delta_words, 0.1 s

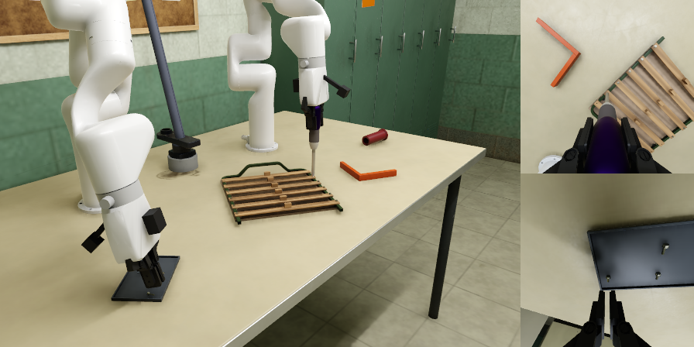R -210 458 665, 25 96 -8, 17 4 98, 6. L 152 313 1209, 7 100 -4, -54 1 -84, 36. Camera 512, -1 37 93, 100 2 0

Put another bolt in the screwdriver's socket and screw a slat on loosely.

R right 0 open 2 L down 4 tipaway 0 close 36
